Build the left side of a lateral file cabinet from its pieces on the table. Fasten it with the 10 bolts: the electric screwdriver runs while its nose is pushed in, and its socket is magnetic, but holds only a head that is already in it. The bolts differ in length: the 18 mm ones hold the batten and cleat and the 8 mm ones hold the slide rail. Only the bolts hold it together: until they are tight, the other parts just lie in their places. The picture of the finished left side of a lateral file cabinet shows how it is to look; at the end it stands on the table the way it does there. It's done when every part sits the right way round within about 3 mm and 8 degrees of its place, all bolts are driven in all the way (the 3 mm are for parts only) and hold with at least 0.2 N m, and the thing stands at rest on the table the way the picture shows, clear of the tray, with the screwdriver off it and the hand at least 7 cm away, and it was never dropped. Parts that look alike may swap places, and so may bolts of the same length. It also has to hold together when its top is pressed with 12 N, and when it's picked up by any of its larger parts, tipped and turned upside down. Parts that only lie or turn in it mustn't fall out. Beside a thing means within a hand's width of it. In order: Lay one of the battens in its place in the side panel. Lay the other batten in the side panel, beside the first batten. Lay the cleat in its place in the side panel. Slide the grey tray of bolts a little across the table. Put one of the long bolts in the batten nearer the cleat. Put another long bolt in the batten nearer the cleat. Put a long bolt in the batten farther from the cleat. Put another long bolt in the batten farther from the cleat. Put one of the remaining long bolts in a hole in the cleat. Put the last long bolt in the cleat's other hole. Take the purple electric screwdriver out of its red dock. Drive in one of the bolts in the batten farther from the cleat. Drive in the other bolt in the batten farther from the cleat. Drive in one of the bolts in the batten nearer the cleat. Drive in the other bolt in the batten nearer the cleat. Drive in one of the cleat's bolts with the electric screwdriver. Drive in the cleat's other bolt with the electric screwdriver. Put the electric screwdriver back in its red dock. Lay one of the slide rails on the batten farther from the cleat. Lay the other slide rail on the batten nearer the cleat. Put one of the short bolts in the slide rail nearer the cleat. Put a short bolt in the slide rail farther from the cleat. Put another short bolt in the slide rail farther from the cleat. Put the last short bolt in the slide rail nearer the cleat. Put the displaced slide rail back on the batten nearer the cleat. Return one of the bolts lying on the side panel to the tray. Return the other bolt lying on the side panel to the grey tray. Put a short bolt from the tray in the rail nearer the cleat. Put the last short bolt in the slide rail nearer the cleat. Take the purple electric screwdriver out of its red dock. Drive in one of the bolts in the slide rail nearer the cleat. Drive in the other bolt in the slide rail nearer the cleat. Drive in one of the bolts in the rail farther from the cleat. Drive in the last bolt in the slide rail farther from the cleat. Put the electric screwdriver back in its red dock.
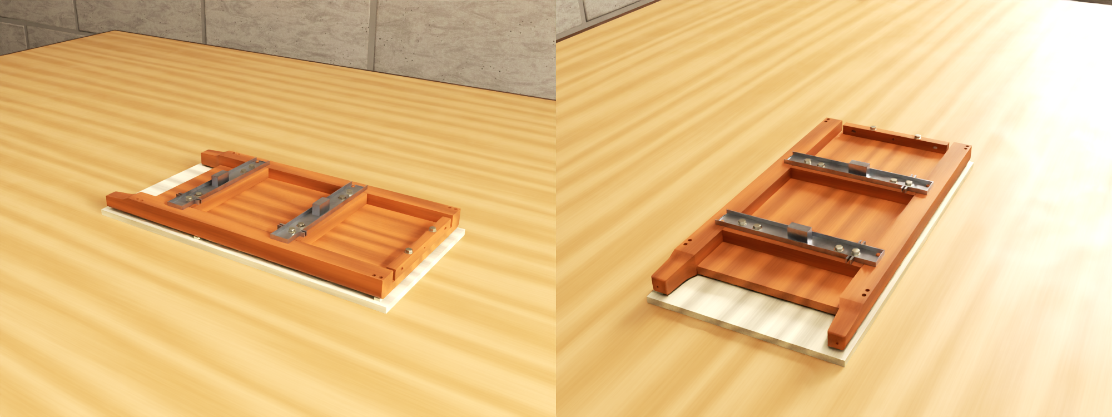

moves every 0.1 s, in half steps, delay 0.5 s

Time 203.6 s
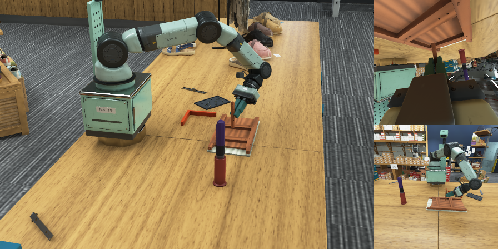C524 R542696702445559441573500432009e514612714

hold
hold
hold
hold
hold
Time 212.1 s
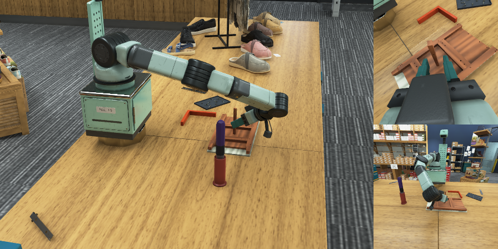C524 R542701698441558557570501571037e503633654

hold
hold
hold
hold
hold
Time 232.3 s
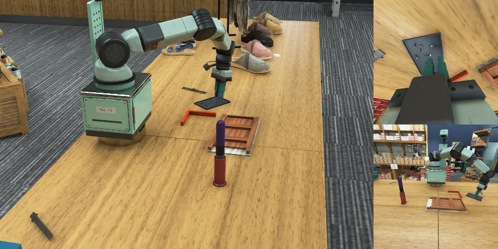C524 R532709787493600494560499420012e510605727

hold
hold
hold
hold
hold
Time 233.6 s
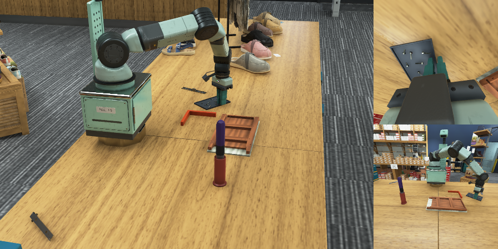C524 R534715784500600500560500420012e510606725

R500500500
hold
hold
hold
hold
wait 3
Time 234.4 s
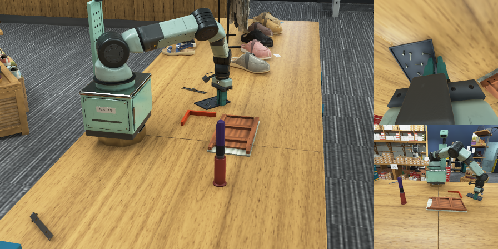C524 R534716784500600500560500420012e510606726

R500502498
hold
hold
R500502500500500500497
R500502500500500500504
R500502498500500500504
R500502498500500500504
R500502498500500500504
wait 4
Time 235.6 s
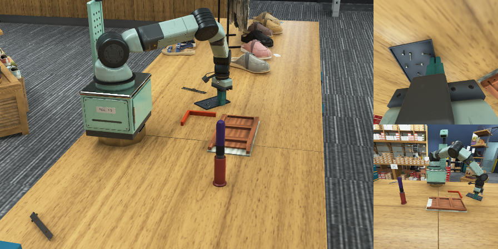C524 R534716784500600500560500420003e510606726

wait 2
R496502498500502500500
R492502494500504500500
R484502493500506500500
R478502491498508500500
R472502489498510502500
R468502489500510504500
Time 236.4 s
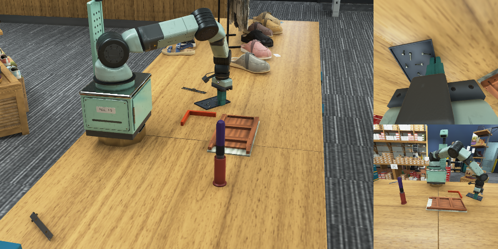C524 R534716784500600500560500420003e510606726

R466502489500510504500
R464502489498510504500
R464502489498510502500
R464502489498510504500
R466502489498510504500
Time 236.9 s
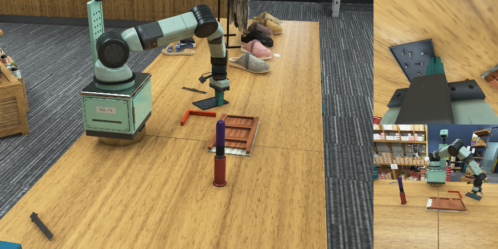C524 R530716782502600501553500415003e509602725

R466502489498510504500
R466502489498508504500
R464502489500508504500
R464502489500508504500
R464502489498508504500e498494502
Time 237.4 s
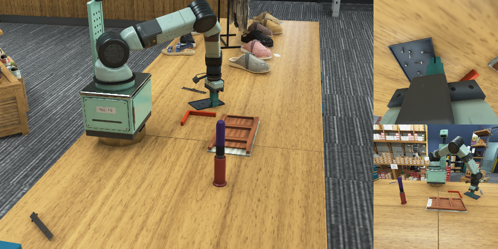C524 R523716780502600501543500410002e508597726

R464502491498508504500
R464502491498508504500
R466502489500510504500
R466502489500510504500
R464502489498508504500
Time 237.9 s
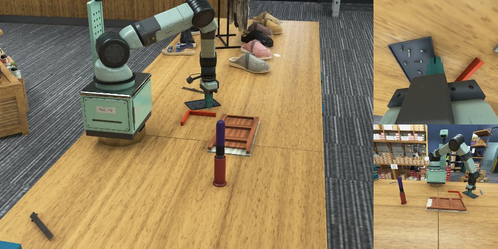C524 R517716777502600501534500406003e506593728

R466502491498508504500
R466502491500508504500
R466502489498510504500
R466502489498510502500
R468502491500508502500
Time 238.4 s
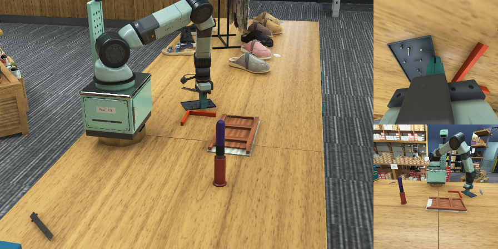C524 R510716775502600500524500403003e504589730

R470502493500506504500
R474502495500504504500
R480502497498504502500
R484502499
hold
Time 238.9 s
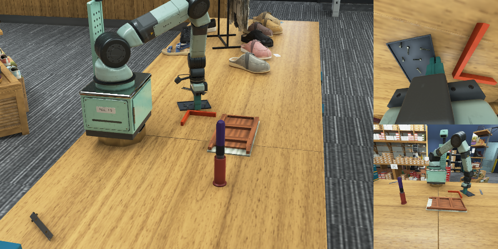C524 R504716772502600500515500401003e500585734

hold
hold
hold
R492502500500498502514
R492502500500498502508
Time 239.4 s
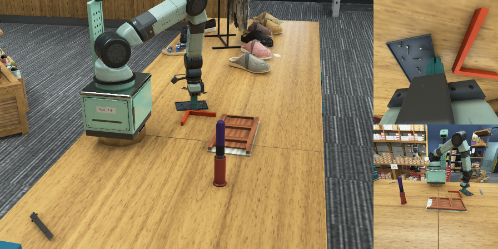C524 R501716772501600500511500401003e499584736

hold
hold
hold
hold
R500502500500500500504
hold
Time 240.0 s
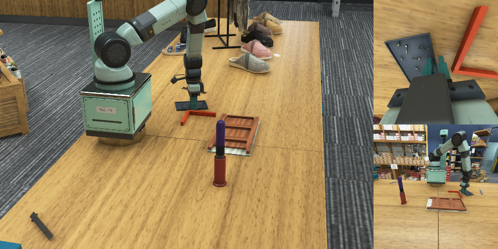C524 R500716772501600500512500401017e499584736

hold
hold
hold
hold
hold
hold
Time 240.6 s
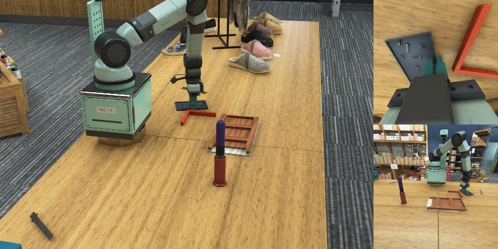C524 R500716772500600500512500401011e499584736

R500498498
R500492498
R500480502500500502500
R500464508500500508500
R501456518499500516540
R499456538495500532540
R496460550494500544540e546570450
R494466548496500544540
R495476538497500534540
R497484526499500522540
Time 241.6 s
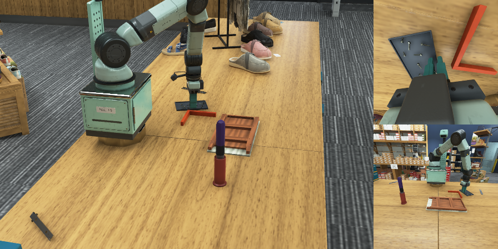C524 R500710773496600500512500401011e501583729

R496492514498500512536
R498498506500500506500
R500500502
hold
hold
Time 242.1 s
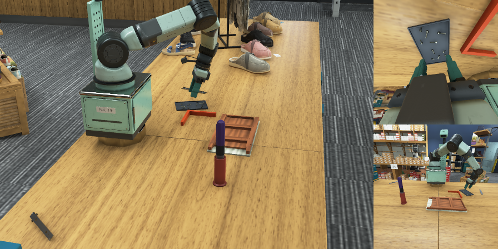C524 R499701784464593495512500401065e509598723

hold
hold
hold
hold
hold
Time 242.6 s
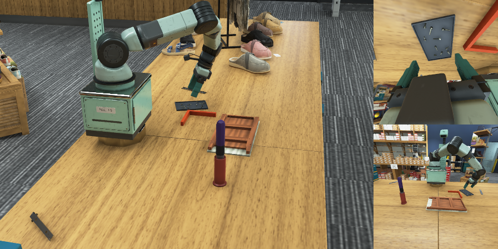C524 R499700785460592495512500401094e509599723

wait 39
R500496500500500500460
R500488500500500500460
R498482496506496496460
R494482488518488487460
R489486482531480481460
R485494476543470476460e497458426
R483500475547462476463
R483500475547456476500
R487502480543454476500
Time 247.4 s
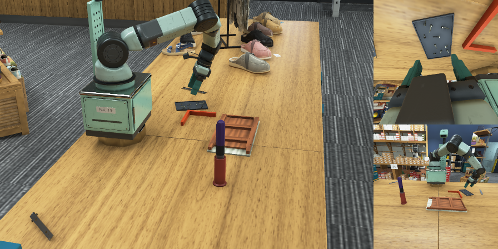C524 R498697784464593499516506401062e509594720

R491506484541450477500e504508440
R496508490537448475500
R502510494535448471500e506520456
R510514498531452469500
R514514502527460469500e502506494
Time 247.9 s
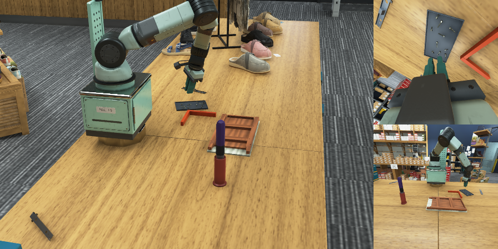C524 R494697778479593529554536424011e508586701

R514514508525466471500e506520486
R518518511525468469500e516580433
R529518517531472463500
R537518523533476459500
R537520523533482463500
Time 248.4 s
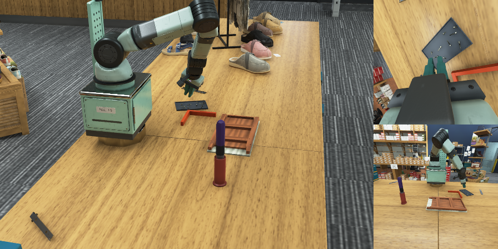C524 R496700776485585550589533469011e510590692

R527520519525490475500
R514520510516496485500
R506516504
R502510500
R500504500
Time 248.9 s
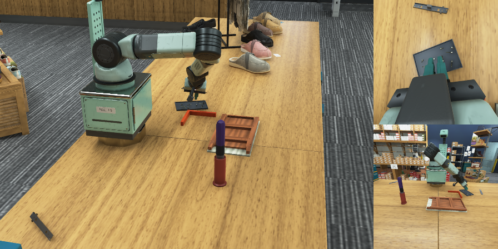C524 R503705781496572569600506499011e512618672

hold
hold
hold
hold
hold
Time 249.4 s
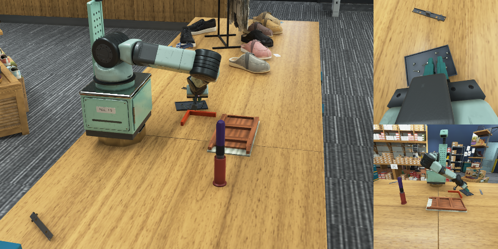C524 R505708783499567574600500501011e510629668

R500500500500498500500
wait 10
R500502500
R498510502500502500500
R498520504
R498522504
R498520502
R500512500
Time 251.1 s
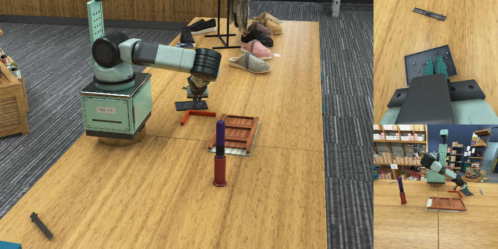C524 R505709783499567574600500502011e510628669

hold
R500502500
hold
hold
hold
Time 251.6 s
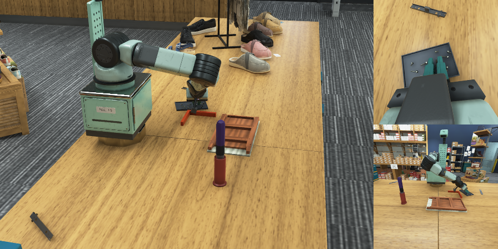C524 R504713783499567574600500501011e510634669

hold
hold
R500498500
hold
hold
R500500500500500500497
hold
R500500500500500500497
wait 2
